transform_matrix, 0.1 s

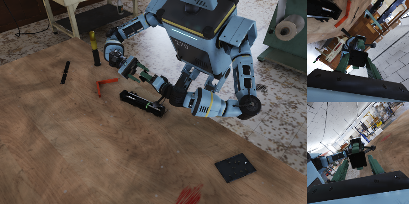R 469 -14 202, 0 100 1, 86 0 -50, 59. L 469 8 202, -1 -100 -1, 50 -1 86, 47. Base. Camera 1092 660 879, -53 -50 -68, -70 72 1
right matrix: 0.503 0.864 0.000 0.469 -0.009 0.005 1.000 -0.014 0.864 -0.503 0.010 0.202; gripper: 0.059
left matrix: 0.863 0.504 -0.008 0.469 -0.004 -0.009 -1.000 0.008 -0.504 0.863 -0.006 0.202; gripper: 0.047
base: 0.000 0.000 0.000

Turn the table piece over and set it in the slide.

right matrix: 0.503 0.864 0.000 0.470 -0.008 0.004 1.000 -0.010 0.864 -0.503 0.009 0.201
left matrix: 0.864 0.504 -0.008 0.469 -0.004 -0.009 -1.000 0.008 -0.504 0.864 -0.006 0.202; gripper: 0.037
